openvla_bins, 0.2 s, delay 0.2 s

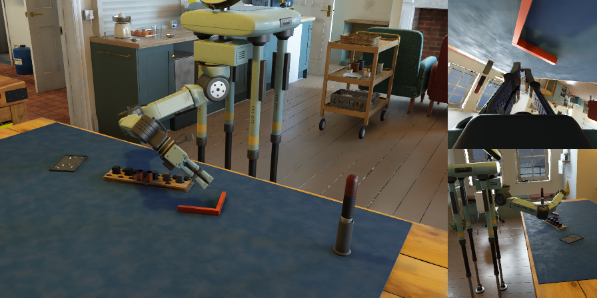R -60 99 1389, 75 66 10, -11 -4 99, 6. Base. Camera 707, 2 -93 -37

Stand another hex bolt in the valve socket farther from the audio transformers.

117 120 150 101 78 143 8 128 128 128
